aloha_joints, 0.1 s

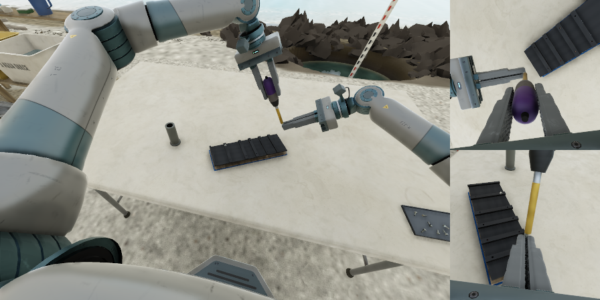R joints 68 39 -68 81 -61 63 -63, 685 -91 873, -1 82 -58, 100 2 0, 2. L joints 100 23 -91 80 114 -71 56, 685 -9 1005, 0 -47 -88, -1 88 -47, 33. Torso joints 617. Base. Head 14 50. Camera 132 18 1337, 62 16 -77, 24 -97 0
[1.752, 0.402, -1.586, 1.399, 1.989, -1.241, 0.979, 0.26, 1.184, 0.684, -1.195, 1.422, -1.072, 1.093, -1.097, 0.02, 0.617, 0.000, 0.000, 0.000, 0.245, 0.873]

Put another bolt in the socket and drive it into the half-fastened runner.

[1.752, 0.403, -1.585, 1.400, 1.989, -1.240, 0.980, 0.00, 1.186, 0.685, -1.193, 1.420, -1.069, 1.098, -1.100, 0.03, 0.617, 0.000, 0.000, 0.000, 0.242, 0.874]
